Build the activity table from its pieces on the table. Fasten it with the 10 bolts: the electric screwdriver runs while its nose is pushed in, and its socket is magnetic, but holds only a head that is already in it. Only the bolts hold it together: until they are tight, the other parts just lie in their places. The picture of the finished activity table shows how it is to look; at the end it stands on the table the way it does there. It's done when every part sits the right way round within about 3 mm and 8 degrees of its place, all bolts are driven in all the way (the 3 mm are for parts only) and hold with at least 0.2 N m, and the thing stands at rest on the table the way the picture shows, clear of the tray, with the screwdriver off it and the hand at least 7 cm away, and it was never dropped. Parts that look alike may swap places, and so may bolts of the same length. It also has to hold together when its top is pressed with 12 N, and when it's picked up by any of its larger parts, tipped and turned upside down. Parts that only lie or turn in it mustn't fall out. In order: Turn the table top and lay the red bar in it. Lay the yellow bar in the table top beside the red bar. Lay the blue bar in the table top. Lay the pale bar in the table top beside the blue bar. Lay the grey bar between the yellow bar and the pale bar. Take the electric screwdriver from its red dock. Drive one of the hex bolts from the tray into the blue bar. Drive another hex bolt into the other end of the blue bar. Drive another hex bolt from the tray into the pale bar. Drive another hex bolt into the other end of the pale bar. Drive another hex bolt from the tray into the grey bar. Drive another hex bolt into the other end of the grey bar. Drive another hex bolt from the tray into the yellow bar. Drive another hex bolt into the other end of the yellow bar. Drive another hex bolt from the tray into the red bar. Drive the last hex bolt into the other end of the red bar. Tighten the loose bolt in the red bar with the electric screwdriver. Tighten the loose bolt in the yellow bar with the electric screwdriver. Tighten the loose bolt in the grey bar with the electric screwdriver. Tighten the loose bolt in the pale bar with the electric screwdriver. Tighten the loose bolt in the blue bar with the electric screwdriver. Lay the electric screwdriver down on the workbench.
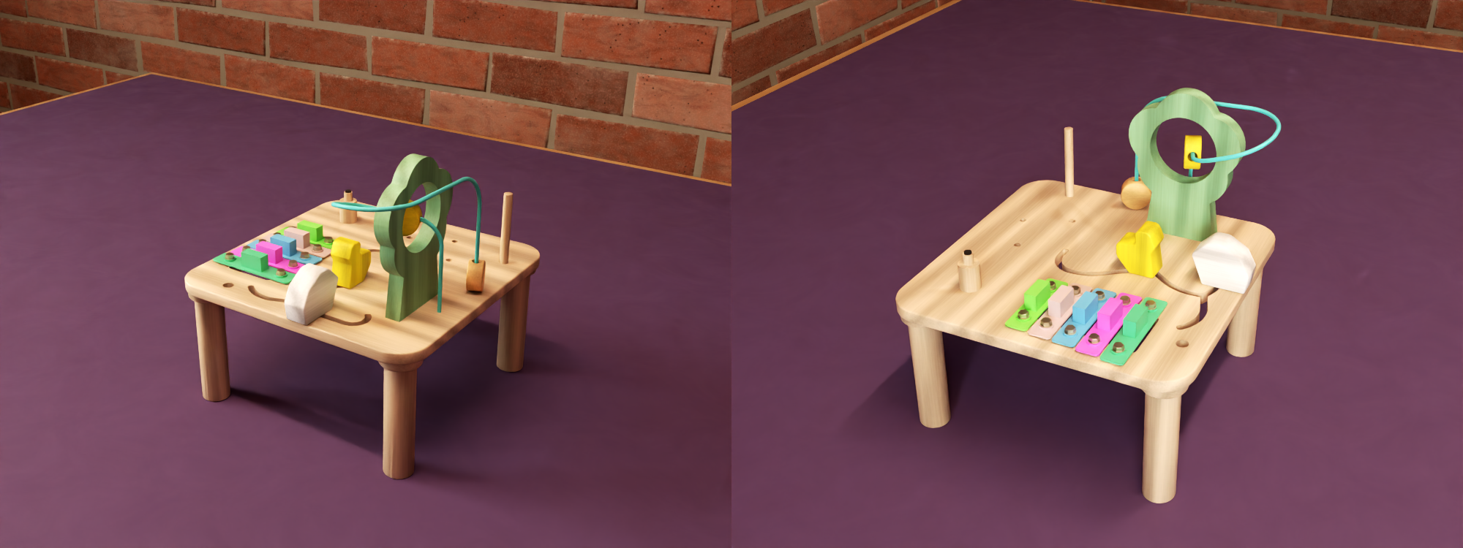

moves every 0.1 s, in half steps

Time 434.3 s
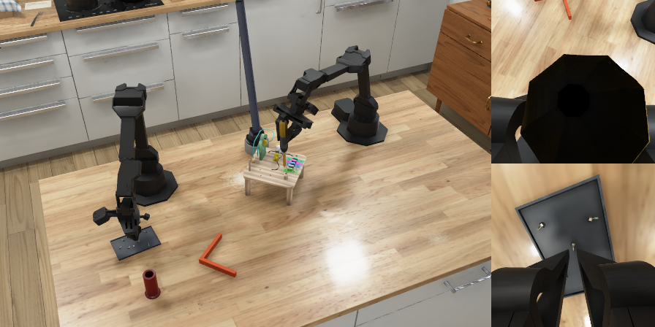C539 R403824552500600500522500402009 L528769612469591473434500575027

hold
hold
hold
hold
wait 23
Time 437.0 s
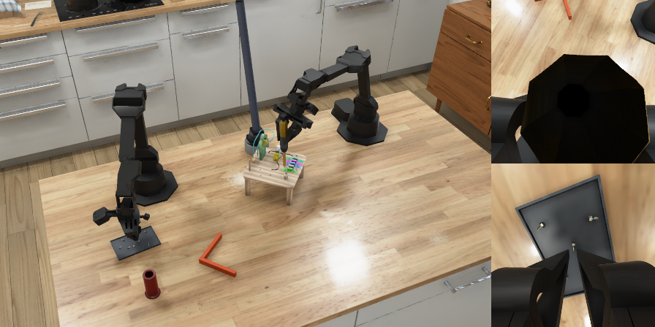C539 R403824552500600500522500402009 L528769612469591473434500575027

R498500492 L506454501
R498504492 L508458500
R499510494 L510460500
R500512498 L510460500
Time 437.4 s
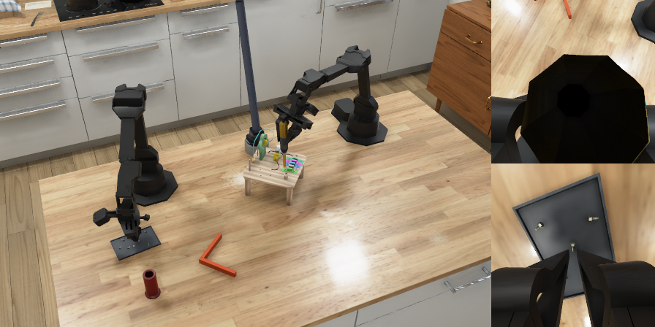C539 R403825552500600500522500402009 L529770612469591473435500576027

R498512500 L510458500
R498510500
L507454503
R498502498500500500491 L506452501
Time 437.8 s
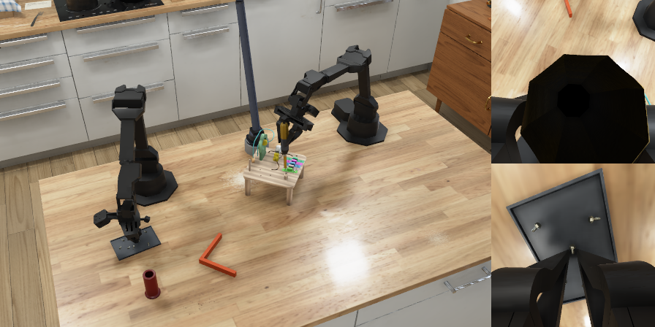C539 R403827552500600500522500402009 L529771612469591473434500576027

L506452501
L504454499
hold
L504456499
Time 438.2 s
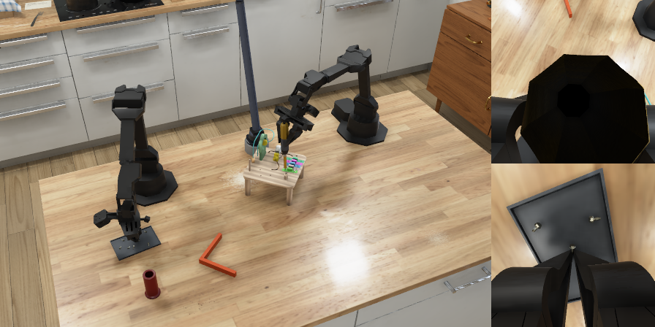C539 R403827552500600500522500402002 L529771612469591473434500576027

L504458499
hold
L502458498
hold
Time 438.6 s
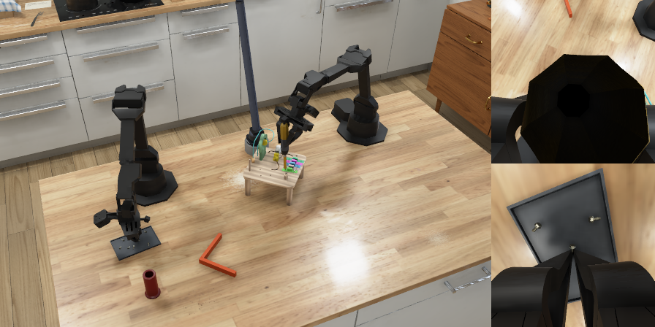C539 R403827552500600500522500402002 L529772612469591473434500575027

hold
hold
hold
hold
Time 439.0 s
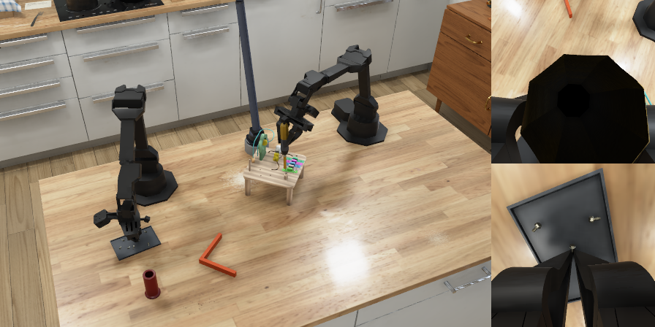C539 R403827552500600500522500402002 L529772612469591473434500575027

hold
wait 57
R497498496498500500500
R498486490496500501500 L502458500
R497472484494500499500
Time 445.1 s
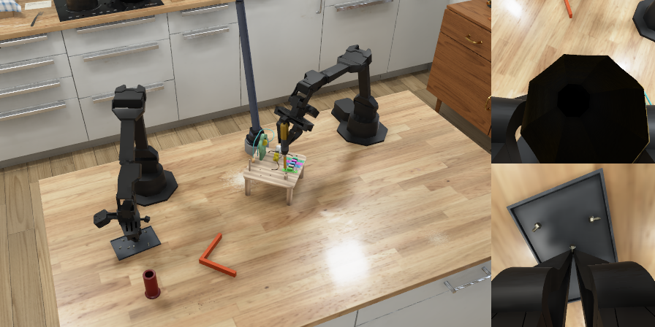C539 R403827552500600500522500402002 L529771612468591473434500575027

R499460484492500500500
R503450483492498500500 L502460500
R512452489493498497500
R525460501495496495500 L502462502
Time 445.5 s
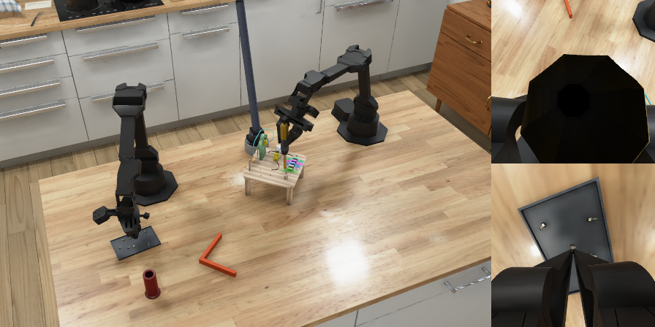C539 R403823553501600500522500402002 L529772612468591472434500575027

R546466513498492490500
R565470525501488487500
R586474541506484482500
R605472551508482478500
